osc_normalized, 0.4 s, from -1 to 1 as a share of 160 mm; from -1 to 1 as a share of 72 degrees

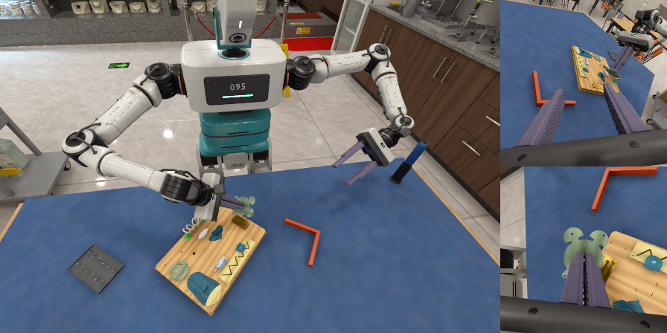R 396 -32 133, -20 62 -76, 84 -30 -46, 3. L 382 314 220, 36 -85 -38, -60 -52 60, 62. Base. Camera 804 -81 768, -67 13 -73, 17 99 2

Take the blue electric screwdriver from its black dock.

[-0.219, -0.300, -0.235, -0.342, -0.054, -0.126, 1.00, -0.140, 0.555, 0.077, 0.183, 0.154, 0.049, 0.22, 0.000, 0.000, 0.000]
